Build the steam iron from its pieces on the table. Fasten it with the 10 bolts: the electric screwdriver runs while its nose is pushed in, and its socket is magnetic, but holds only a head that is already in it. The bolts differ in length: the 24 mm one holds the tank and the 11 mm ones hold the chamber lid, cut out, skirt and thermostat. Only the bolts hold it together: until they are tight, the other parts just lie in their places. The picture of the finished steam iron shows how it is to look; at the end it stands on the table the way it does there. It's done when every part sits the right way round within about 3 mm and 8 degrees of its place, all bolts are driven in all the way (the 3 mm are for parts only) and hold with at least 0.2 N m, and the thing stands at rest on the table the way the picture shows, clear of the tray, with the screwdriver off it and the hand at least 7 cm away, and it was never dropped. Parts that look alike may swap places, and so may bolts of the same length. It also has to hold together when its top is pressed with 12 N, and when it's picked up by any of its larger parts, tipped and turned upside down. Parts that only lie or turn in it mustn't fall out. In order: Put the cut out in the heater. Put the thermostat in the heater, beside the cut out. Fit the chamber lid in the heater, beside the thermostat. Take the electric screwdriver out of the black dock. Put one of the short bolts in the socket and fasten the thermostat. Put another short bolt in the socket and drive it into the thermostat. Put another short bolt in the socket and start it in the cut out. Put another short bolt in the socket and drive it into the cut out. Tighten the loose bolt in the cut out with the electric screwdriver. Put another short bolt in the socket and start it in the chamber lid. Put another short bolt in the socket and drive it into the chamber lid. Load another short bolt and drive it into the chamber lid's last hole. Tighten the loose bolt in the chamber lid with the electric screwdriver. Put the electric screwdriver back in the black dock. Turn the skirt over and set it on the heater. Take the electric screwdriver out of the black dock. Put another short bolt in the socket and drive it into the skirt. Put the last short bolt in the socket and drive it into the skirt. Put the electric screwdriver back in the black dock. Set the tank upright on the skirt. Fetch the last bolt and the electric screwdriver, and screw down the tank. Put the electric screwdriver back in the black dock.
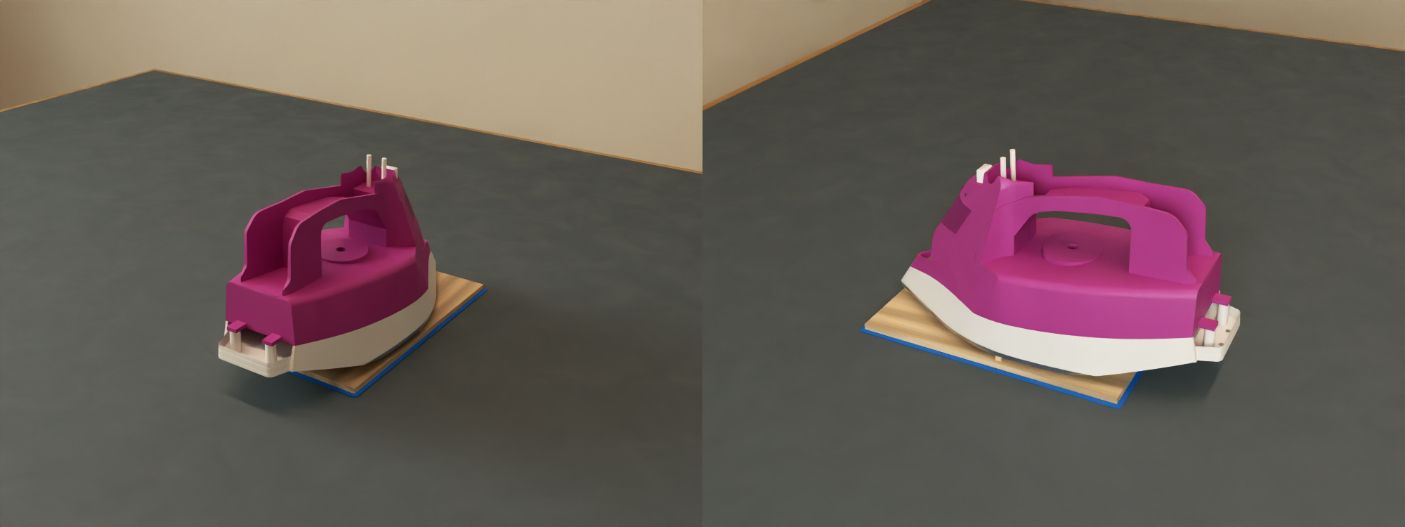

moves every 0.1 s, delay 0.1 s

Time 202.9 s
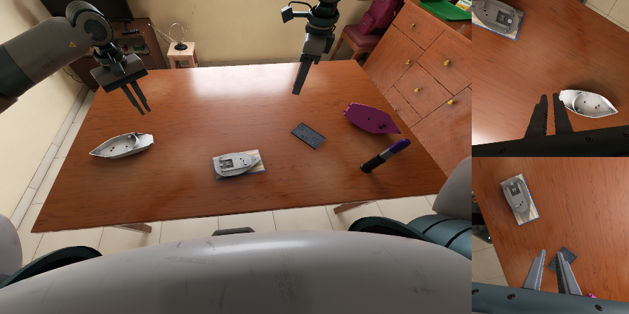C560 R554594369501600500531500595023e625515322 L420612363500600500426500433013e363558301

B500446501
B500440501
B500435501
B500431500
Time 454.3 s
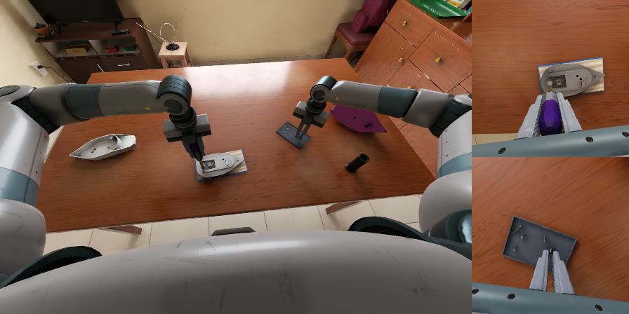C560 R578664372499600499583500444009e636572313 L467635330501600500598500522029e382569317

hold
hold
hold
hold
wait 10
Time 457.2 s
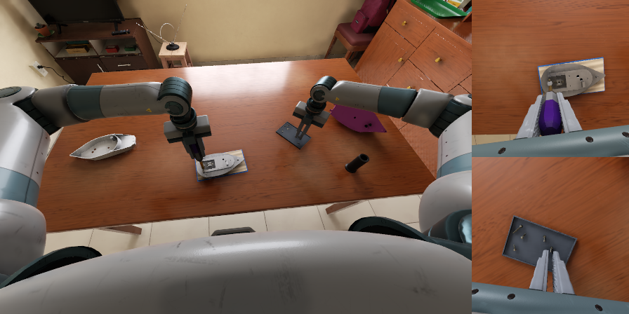C560 R578664372499600499583500444009e635572314 L467636330500600500598500522029e382569317

L499503499
hold
hold
hold
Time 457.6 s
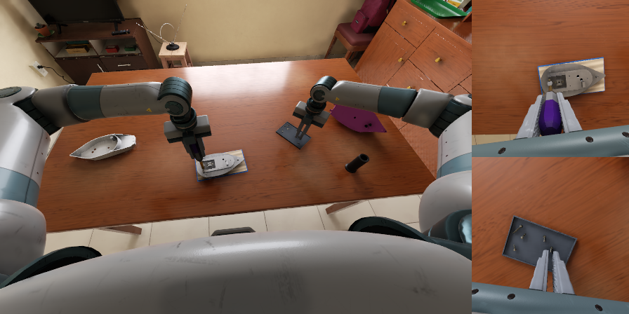C560 R578664372499600499583500444009e635572314 L467636330501600500598500522029e382569317

hold
hold
L499503499
hold
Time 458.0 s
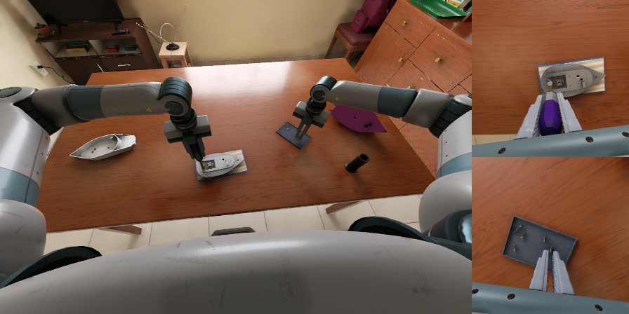C560 R578664372499600499583500444009e635572314 L467636330501600500598500522029e382569317

hold
L499503498
hold
L499503499
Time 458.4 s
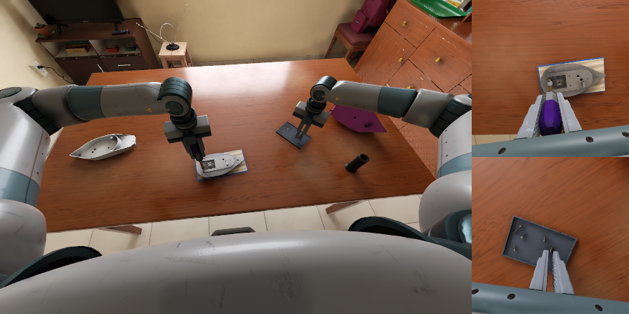C560 R578664372499600499583500444009e636572314 L467636330501600499598500522029e382569317

L499503499
hold
hold
hold
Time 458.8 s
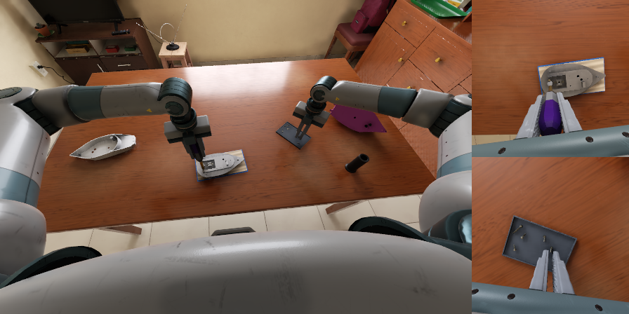C560 R578664372499600499583500444009e636572314 L467636330501600499598500522029e382570317

L499503498
hold
hold
L499503499
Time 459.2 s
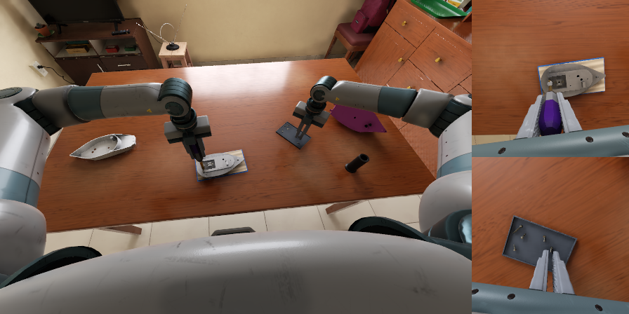C560 R578664372499600499583500444009e636572314 L467636330501600500598500522029e382570317

hold
hold
hold
hold
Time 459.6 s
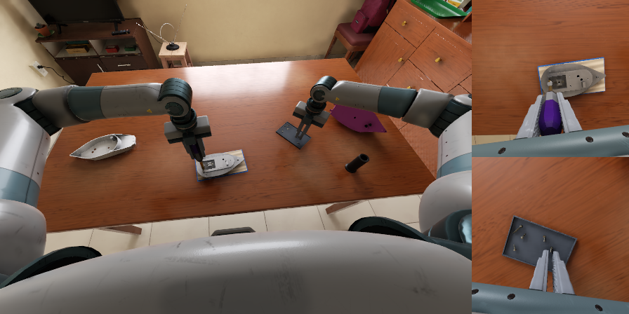C560 R578664372499600499583500444009e636572314 L467637330501600500598500522029e382570317

hold
hold
hold
hold
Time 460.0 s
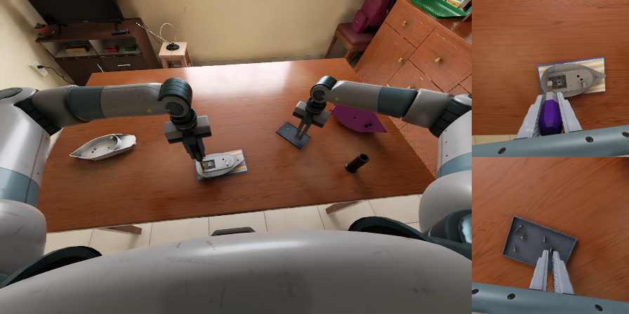C560 R578664372499600499583500444009e636572314 L467637330501600500598500522029e382570317

hold
hold
hold
hold
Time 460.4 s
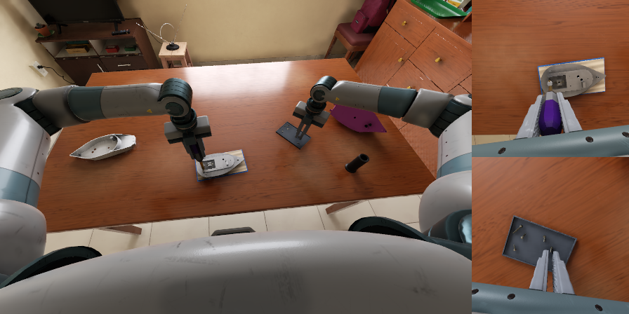C560 R578664372499600499583500444009e636572314 L467637330501600500597500522029e382570317

hold
hold
hold
hold
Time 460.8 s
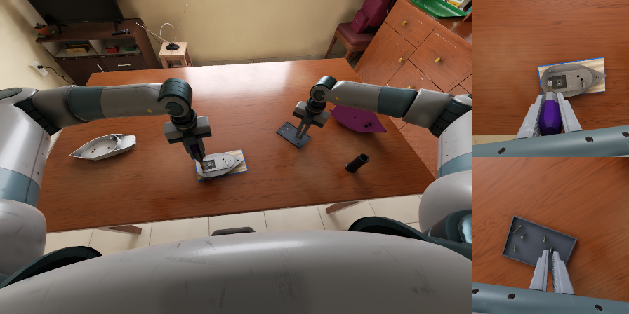C560 R578664372499600499583500444009e636572314 L467637330500600500598500522029e383570317

hold
hold
hold
hold
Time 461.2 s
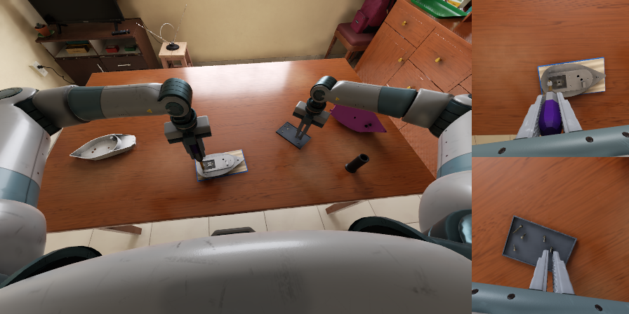C560 R578664372499600499583500444009e636572314 L467637330501600500598500522029e382570317

L499497498
L500489498
L498481504
L496475512
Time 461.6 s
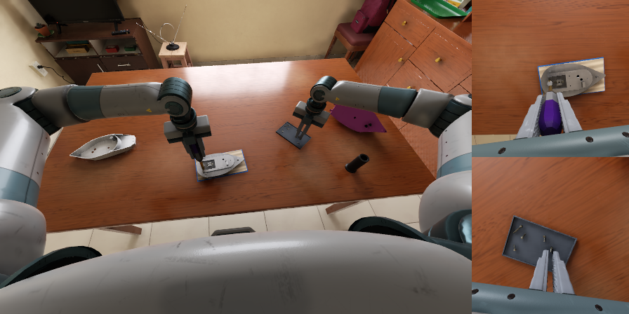C560 R578664372499600499583500444009e636572314 L467636330501600500598500522029e382569317

L495479517
L496492515
L497503509
L498506504
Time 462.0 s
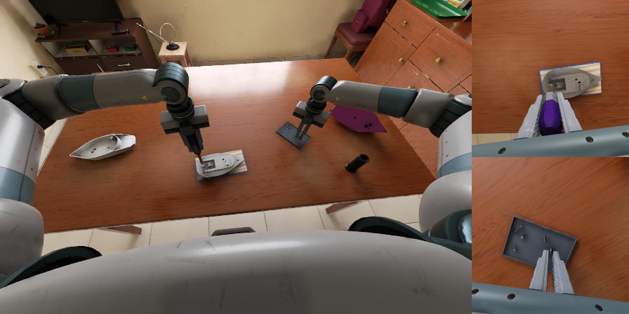C560 R578664372499600500583500444009e636572313 L466630334501600499598500522029e382565318

L499504501
L499501499501500500500
L500500499
hold
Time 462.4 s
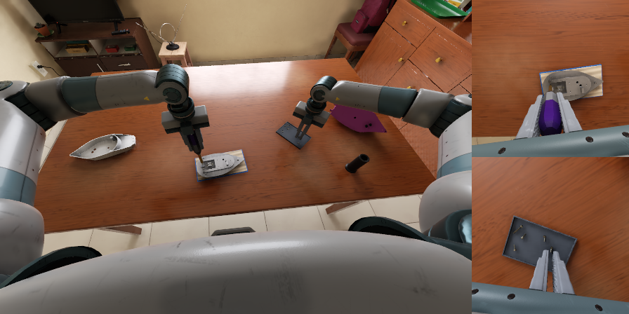C560 R578664371499600499583500444009e636572313 L465632336500600500598500522029e382566317

hold
hold
hold
hold
hold
hold
hold
L499498499
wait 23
L500501498
L500503498
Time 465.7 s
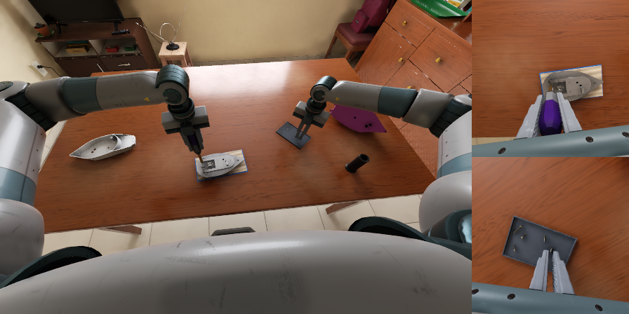C560 R578664371499600499583500444009e636572313 L465632336500600500598500522029e382566317

L500503498
L499502499
L499500499
hold
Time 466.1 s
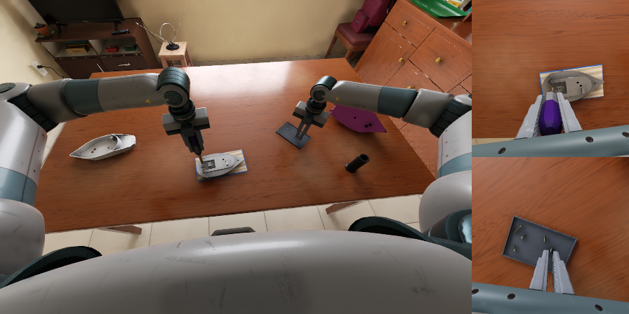C560 R578664371499600499583500444009e636572313 L465633336500600500598500522029e382567317

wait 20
L500499499
L500500499
L500501499
L500501499
L500501499
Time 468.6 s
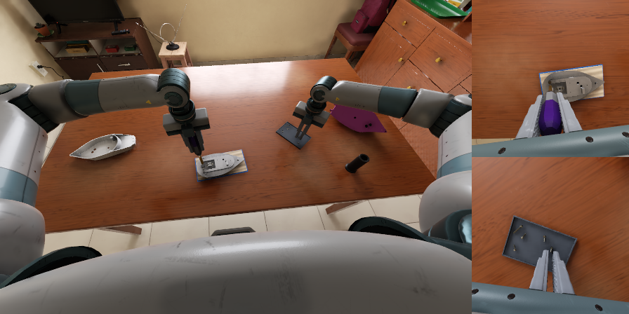C560 R578664371499600499583500444009e636572313 L465634336500600500598500522029e382568317

L500502499
L500503499
L499504500
L499504499
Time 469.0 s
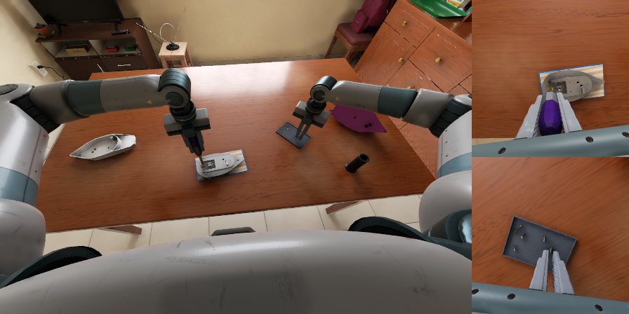C560 R578664372499600499583500444009e636572314 L466635336500600500598500522029e383568318

L499505499
L499505499
L499505499
L499505500
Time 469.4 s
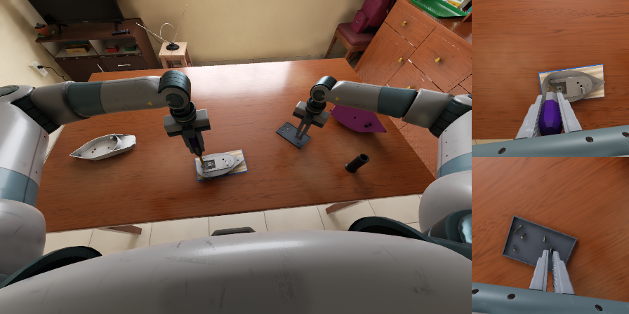C560 R578664372499600499583500444009e636572314 L466635336501600500598500522029e382569318

hold
hold
hold
hold
hold
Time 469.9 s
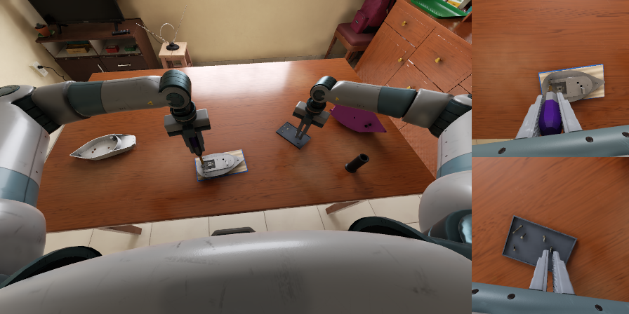C560 R578664372499600500583500444009e635572314 L466635336500600499598500522029e383569318

L498506499
hold
hold
hold
